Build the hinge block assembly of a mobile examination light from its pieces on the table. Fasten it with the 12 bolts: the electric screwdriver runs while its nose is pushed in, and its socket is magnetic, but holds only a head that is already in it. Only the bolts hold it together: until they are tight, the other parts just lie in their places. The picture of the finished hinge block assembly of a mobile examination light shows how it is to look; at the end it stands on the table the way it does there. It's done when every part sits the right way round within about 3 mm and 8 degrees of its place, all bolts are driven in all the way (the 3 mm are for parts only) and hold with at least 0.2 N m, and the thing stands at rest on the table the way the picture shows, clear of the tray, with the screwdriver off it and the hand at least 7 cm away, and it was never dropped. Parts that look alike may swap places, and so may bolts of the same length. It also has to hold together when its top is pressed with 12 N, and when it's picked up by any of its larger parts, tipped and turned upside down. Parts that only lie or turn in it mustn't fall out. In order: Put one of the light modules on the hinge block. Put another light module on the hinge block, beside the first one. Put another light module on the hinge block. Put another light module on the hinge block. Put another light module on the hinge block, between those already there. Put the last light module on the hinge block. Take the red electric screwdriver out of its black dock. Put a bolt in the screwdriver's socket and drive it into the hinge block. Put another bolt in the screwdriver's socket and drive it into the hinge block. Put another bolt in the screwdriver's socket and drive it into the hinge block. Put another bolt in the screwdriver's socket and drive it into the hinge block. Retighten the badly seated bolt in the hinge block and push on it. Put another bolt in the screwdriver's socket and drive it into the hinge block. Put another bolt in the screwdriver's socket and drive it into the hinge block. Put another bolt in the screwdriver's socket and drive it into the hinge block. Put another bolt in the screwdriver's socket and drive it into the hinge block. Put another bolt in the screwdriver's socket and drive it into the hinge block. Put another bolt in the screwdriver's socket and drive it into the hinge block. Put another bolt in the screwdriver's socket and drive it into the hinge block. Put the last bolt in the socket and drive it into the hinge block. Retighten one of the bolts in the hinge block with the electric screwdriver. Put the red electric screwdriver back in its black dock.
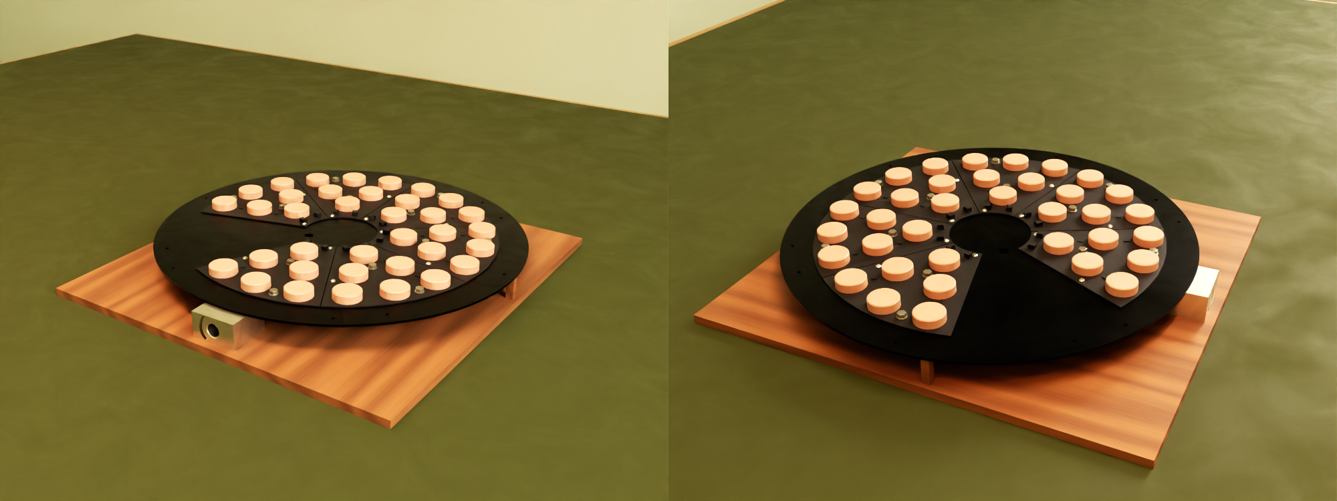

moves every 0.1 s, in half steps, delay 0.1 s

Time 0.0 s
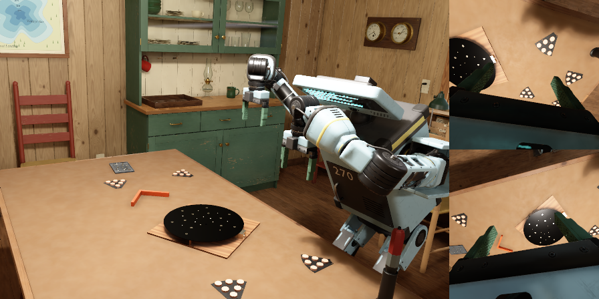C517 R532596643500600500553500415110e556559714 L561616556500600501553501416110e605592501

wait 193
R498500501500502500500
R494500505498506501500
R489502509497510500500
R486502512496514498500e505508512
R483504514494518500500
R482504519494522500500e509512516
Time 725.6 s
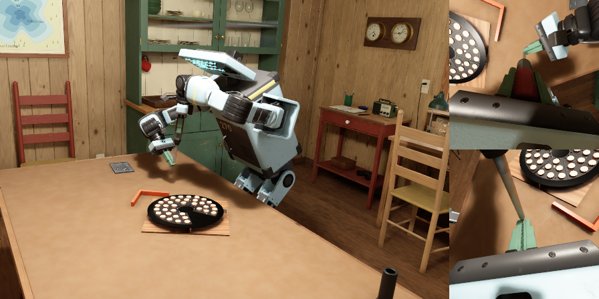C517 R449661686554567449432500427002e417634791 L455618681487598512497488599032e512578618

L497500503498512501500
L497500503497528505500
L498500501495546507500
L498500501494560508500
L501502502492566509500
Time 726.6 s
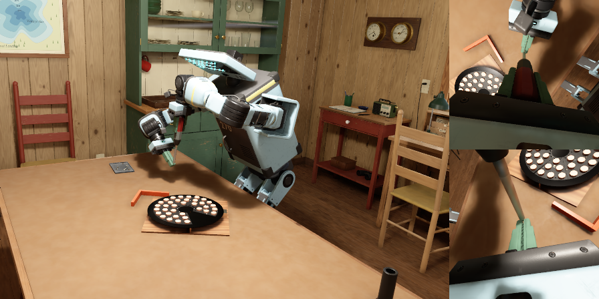C517 R449661686554568449432500427002e417634791 L455619681487598512577502563032e511582618

L500502500495534504500
L500500503498512501500
hold
hold
L500500500
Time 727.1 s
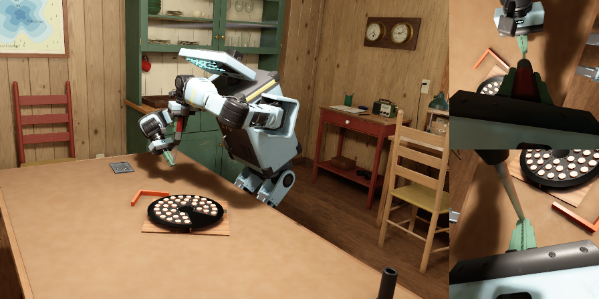C517 R449661686554567449432500427001e417634791 L455619681488599512589506546032e510583618

hold
hold
hold
hold
hold
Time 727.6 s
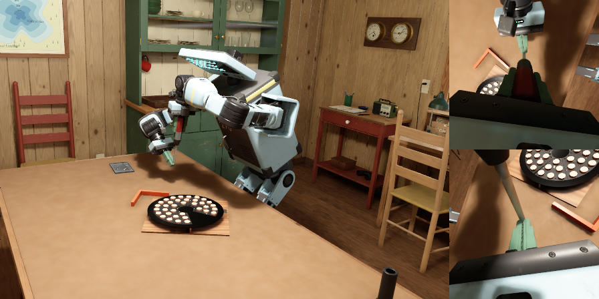C517 R449661686554567449432500427001e417634791 L455619681488599512589506546032e510583618

hold
hold
hold
hold
hold
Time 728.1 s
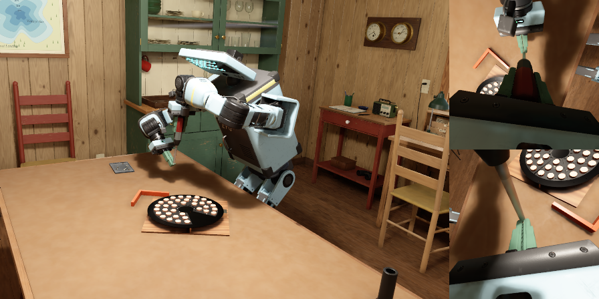C517 R449661686554567449432500427001e417634791 L455619681488599512589506546032e510583618

hold
hold
R500502500500500500514
R500502500500500500507
hold
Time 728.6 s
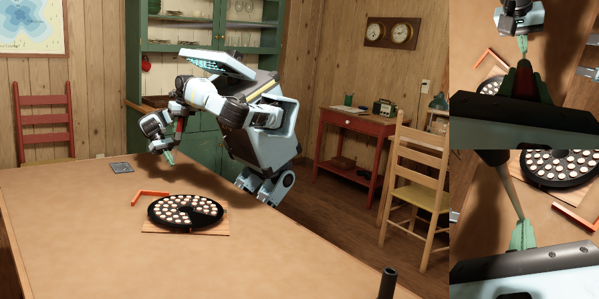C517 R449661686554567449432500427011e417634791 L455619681488599512589506546032e510583618

hold
L502496499
L502492499
L502484499
L503478497
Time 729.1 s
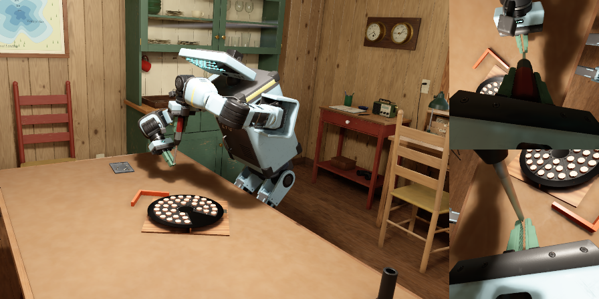C517 R449661686554567449432500427006e417634791 L455618681488598512589505546032e511582618

R497500503503502500500 L503478497
R492502507509508498500 L502482499
R481504514518516493500 L502490493500498500500
R467506523528526489500 L502500485499494498500
R454508529535536488500 L504510468499486496500
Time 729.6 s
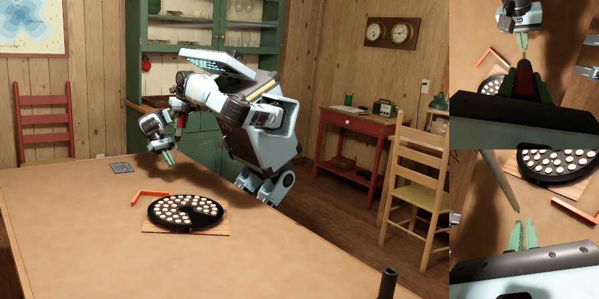C517 R446662689552570451426509434006e416632793 L455614680488599512588505547032e512581618

R445510537542544487500 L505520445499478493500
R440510541546550486500 L506526425498470491500
R440510541545554487500 L509530413496462490500e541508474
R440510541543554489500 L511530406495460488500
R442510543540556489500 L509528404494460490500
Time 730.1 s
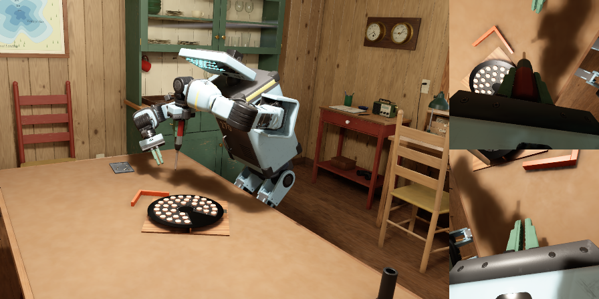C517 R431664699542582460409538483006e413625798 L457622661493600507572500569032e521584611

R439510543539558490500 L507532411494462490500
R439512543539560493500 L508538424495468491500
R439510543537560494500 L507540441495476494500
R440510541534560497500 L504536465496484498500
R440508541533562498500 L501528483497492500500
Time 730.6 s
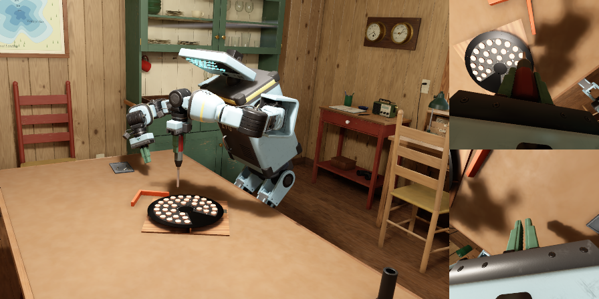C517 R414667711530591472422540547006e412620803 L459632641500600501549499587032e528589608

R439510543531564499500 L500520494
R440508541530564501500 L500510500
R440508541527564503500
R440508541527566506500
R442508543525566507500e495482507
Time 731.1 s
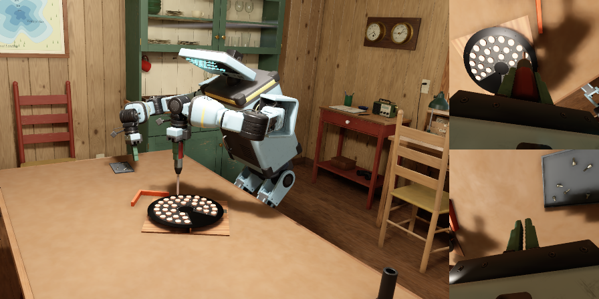C517 R397670723516597484467520592006e411616805 L459636639500600500547500588032e528591607

R443508542521566508500 Le500494500
R442510543519564510500
R448516538516558510500
R458526528512548508500
R469536519508534506500
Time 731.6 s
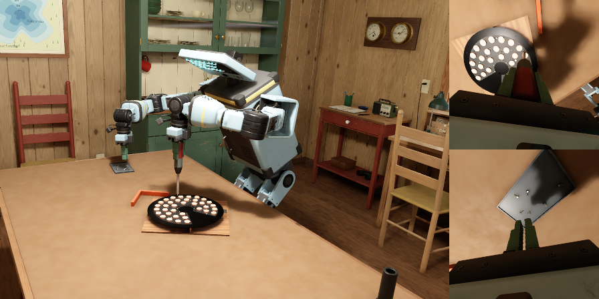C517 R382673734503600497524502597006e411614806 L459636639500600500547500588032e528590607

R481540511504518505500
R492536507503508503500
R497524503
R500512500
hold
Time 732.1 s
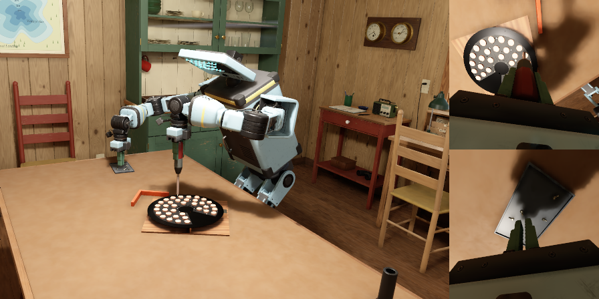C517 R379682736500600500536500593006e411617806 L459636639500600500547500588032e528590607

hold
hold
R500500500
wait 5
L497498500
L494498500500498500500
L494498500
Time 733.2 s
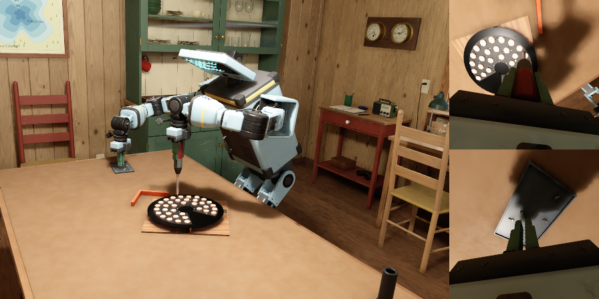C517 R379682736500600500536500593006e411618806 L458636639500600500546500589032e528590608

L497498500
hold
L500498500
hold
hold
hold
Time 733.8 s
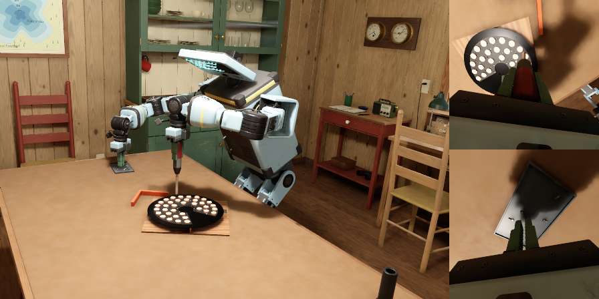C517 R379682736500600500536500593006e411618805 L458636639500600500546500589032e528590608

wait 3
L500500500
L500502500
L500506500
L500506500
L500506500
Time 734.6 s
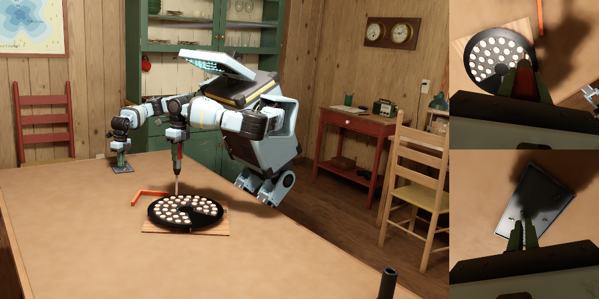C517 R379682736500600500536500593006e411618806 L458638639500600500546500589032e528591608

L500506500
L500506500
L500506500
L500506500
L500504500
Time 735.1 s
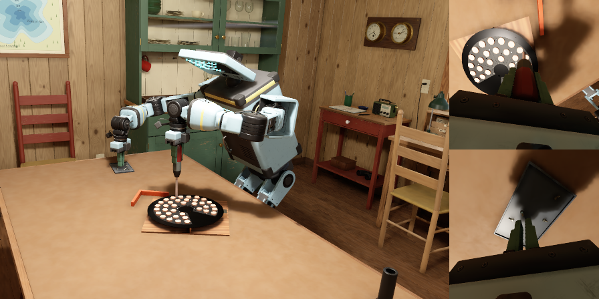C517 R379682736500600500536500593006e411617806 L458640639500600500546500589032e528592608

L500498500
hold
hold
hold
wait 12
R497504503 L500500500
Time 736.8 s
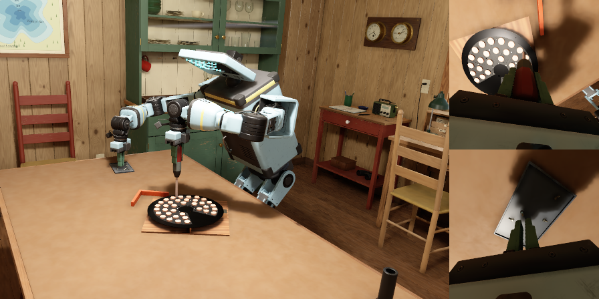C517 R379682736500600500536500593006e411618806 L458640639500600500546500589032e528592608

R494508502 L500502500
R494510502 L500506500
R494512500 L500510500
R497512500 L500512500
R497510500
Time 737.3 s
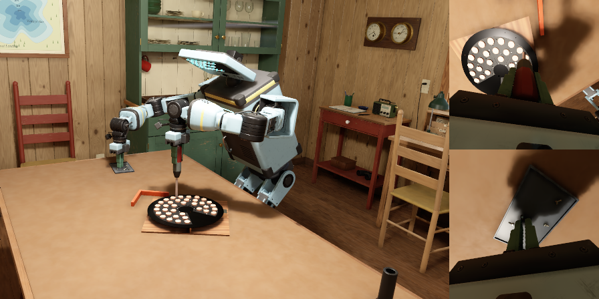C517 R378685737500600500536500593006e412619805 L458640639500600500546500589032e528592608

R498508501 L500508500
R500506500 L500510500
hold
L500508500
R500502500500500500503
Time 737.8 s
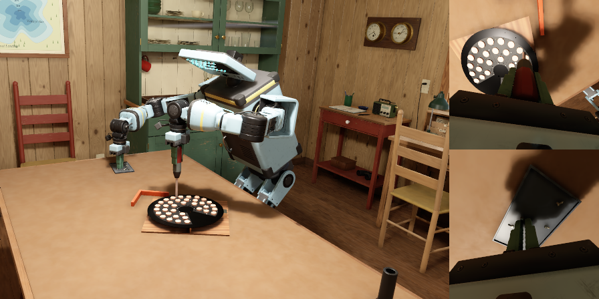C517 R377686737500600500536500593006e412619805 L458641639500600500546500589032e527592608

R500502500500500500503
L500508500
hold
hold
L500508500
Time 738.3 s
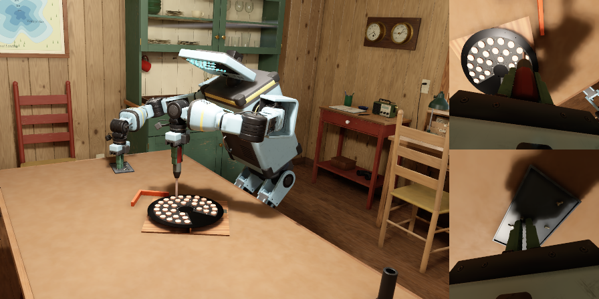C517 R377686737499600500536500593008e412619805 L458641639500600500546500589032e527592608

R500502500500500500491
hold
hold
L500510500
hold
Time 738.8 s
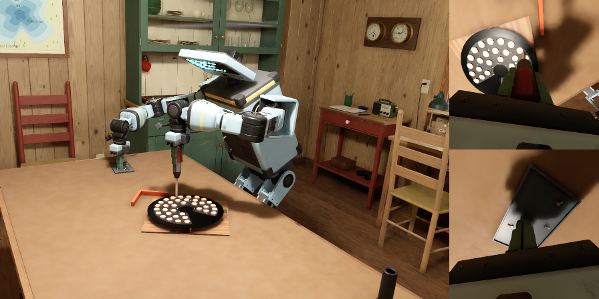C517 R377686737499600500536500593002e412619805 L458641639500600500546500589032e527593608

hold
R499500498
R499490498
R499478498 L500510500
R500472500
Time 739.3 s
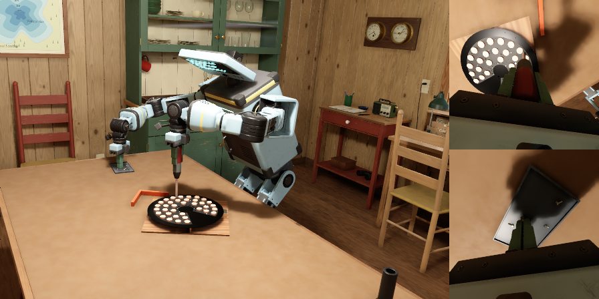C517 R377684737499600500536500593002e412618805 L458641639500600500546500589032e527593608

R500476500
R500486500
hold
hold
hold
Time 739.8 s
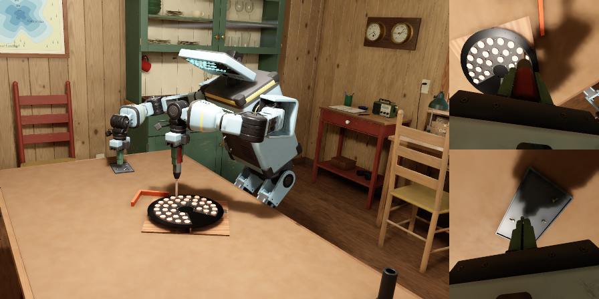C517 R378680737499600500536500593002e411617806 L458641639500600500546500589032e527593608

hold
hold
hold
hold
hold
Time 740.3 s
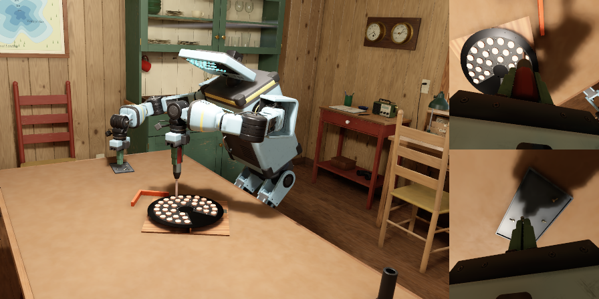C517 R378680737499600500536500593002e411617806 L458641639500600500546500589032e528593608

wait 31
R499500498
R499492498 L500506500
R500482497499498498500 L500504500
R509472492496490495500 L500498500
R519466486493478492500 L500492500
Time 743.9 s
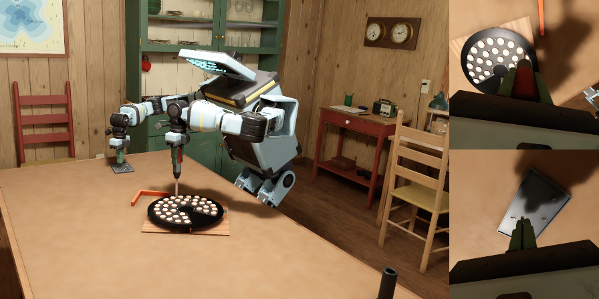C517 R378677736501600499533501594002e411616806 L458641639500600500546500589032e528592608

R531470478488464489500 L500486500
R545476469483452486500 L500476500
R553486464477444486500 L500464506
R560492459471440485500 L501460513501496502500
R561494457468438488500 L498454528503488503500
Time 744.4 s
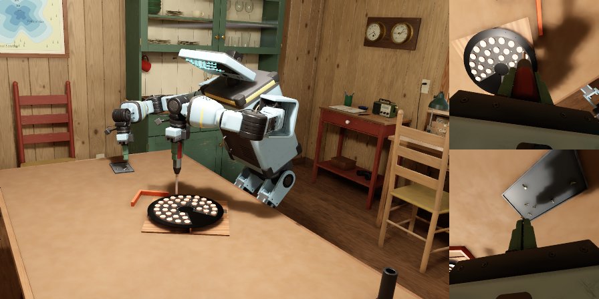C517 R391671727516597485489517598002e411616807 L458634640499600501545500589032e527590608

R561492457465438491500 L498448547505482503500
R560492459464440492500 L498448565507476505500
R562492459461442494500 L496448578508472506500
R562492459458444497500 L497448585508470506500e473466518
R561492460457446500500 L496448586508468506500
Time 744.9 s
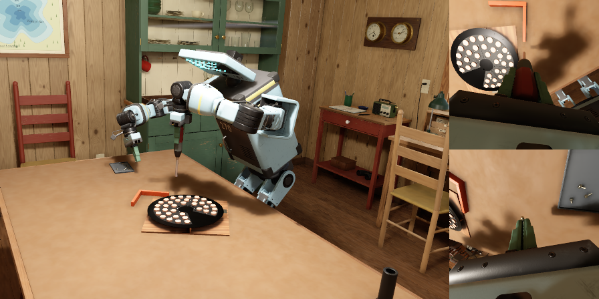C517 R408669716536587466442549565002e413622807 L457620658494600506523496597032e522583612

R560492459454446503500 L497452585510468505500
R560494459450448504500 L497460579511470504500
R560488459449452505500 L496472565508476503500
R558488460447454506500 L495492549505482503500
R558490460445456510500 L496508532504490502500
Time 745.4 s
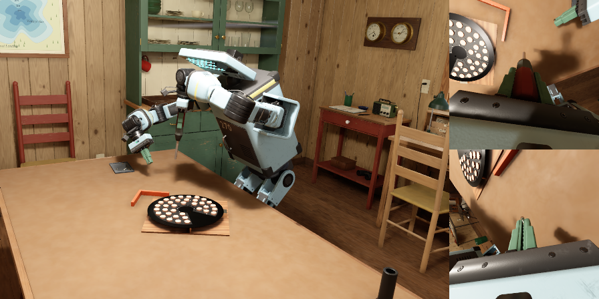C517 R424666704552569451421562503002e417631805 L456612678488599511499489599032e514576617

R557490458444458512500 L498518515e497502503
R557490458442462513500e515542487 L498518507
R556488461441464514500 L498510501
R556484461437468516500 L498502501501500502500
R558494463438472514500
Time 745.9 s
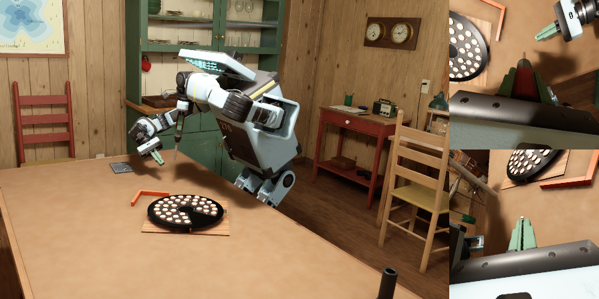C517 R440663693564546439424535446002e422643801 L455616680488599512497488599032e513577618

R550490467444476515500
R542490472452482515500
R531494478465488512500
R521496487478494506500
R509498495489496502500
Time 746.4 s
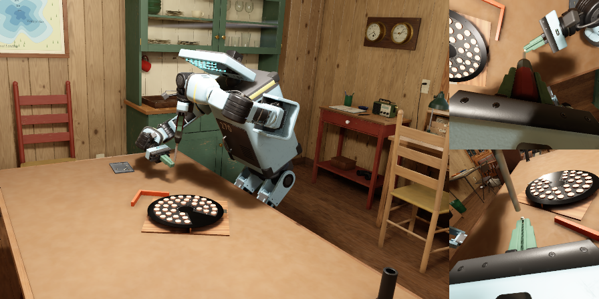C517 R450661686570529434431501427002e429652797 L455616680487598512497488599032e513577618

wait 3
L500498500
hold
hold
L500500500
L498504501
L498506501
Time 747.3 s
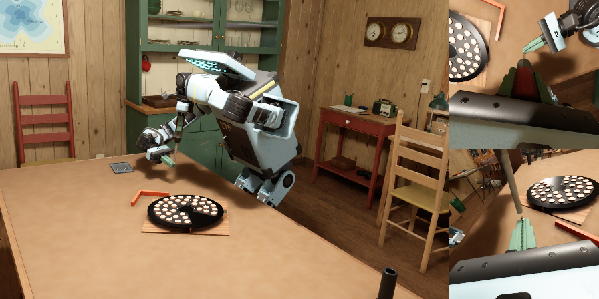C517 R450661686570528435432500427002e429653796 L455617680487598512497488599032e513577618

L498504501498498501500
L498504501
L498504501500500500500
L498504501
L500502500
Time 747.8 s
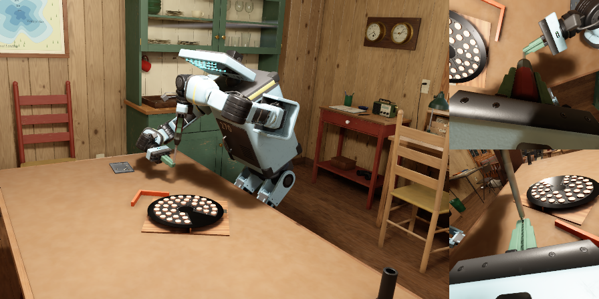C517 R450661686570528435432500427002e429653796 L455619681487599511497488599032e512578618

L500498500
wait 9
L501500502
hold
L497500503
L495500504
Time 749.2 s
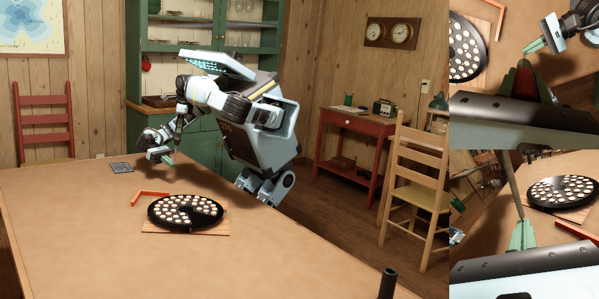C517 R450661686570528435432500427002e429653796 L455619681487599511497488599032e512578618

L495500504
L495500504501504502500
L498500504498522504500
L498502504497540508500
L500502503495554510500
